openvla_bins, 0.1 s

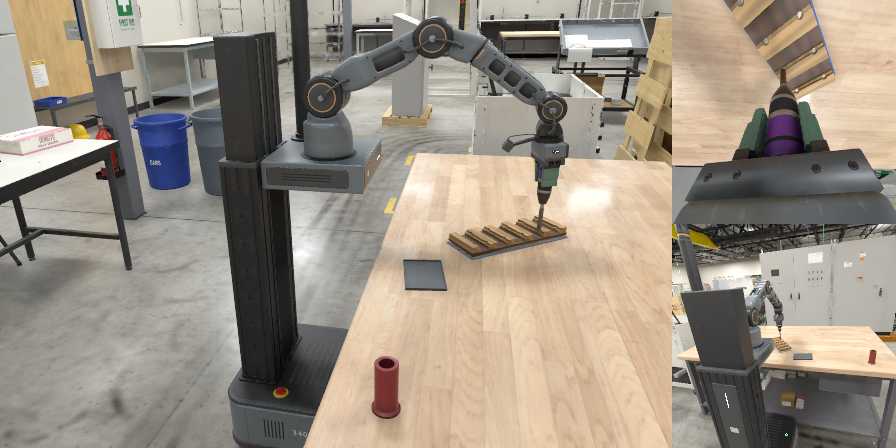R 550 -118 1398, 8 92 39, -2 -39 92, 36. Base. Camera 616, -3 -92 -38

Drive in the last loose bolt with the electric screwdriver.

128 128 128 128 128 128 68 128 128 128
